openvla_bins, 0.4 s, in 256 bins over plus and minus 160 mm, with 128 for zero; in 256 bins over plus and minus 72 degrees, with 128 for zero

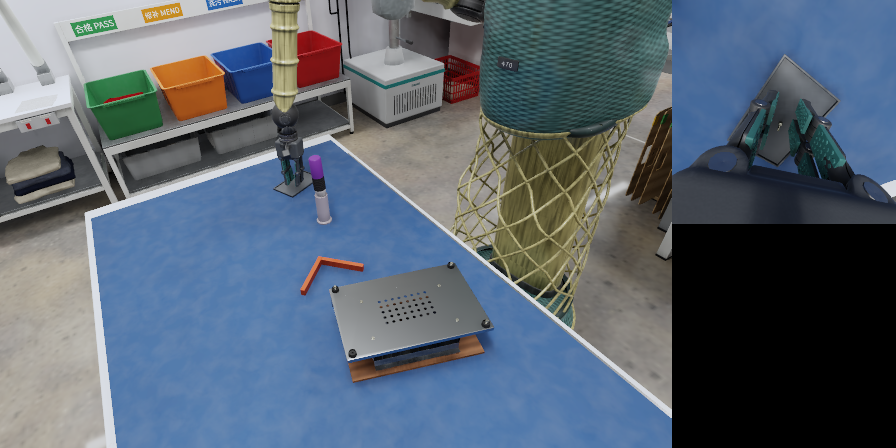R -147 -161 1522, 7 82 57, -94 -14 31, 26. Base. Camera 831, -9 -78 -61

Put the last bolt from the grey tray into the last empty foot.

128 129 129 128 127 127 30 128 128 128
